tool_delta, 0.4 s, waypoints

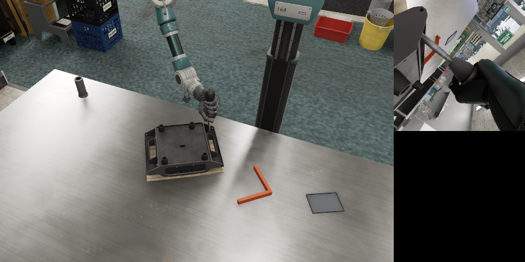R 49 840 893, -6 11 -99, 99 16 -4, 0, tips 36 63 103, 20 34 73, 6 33 72, -9 28 68, -21 28 67. Base. Camera 1010, 0 71 70, 100 -1 0

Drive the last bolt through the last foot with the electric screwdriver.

R492493498511501501500t498502499i502508482m501509484r498513487l498512480
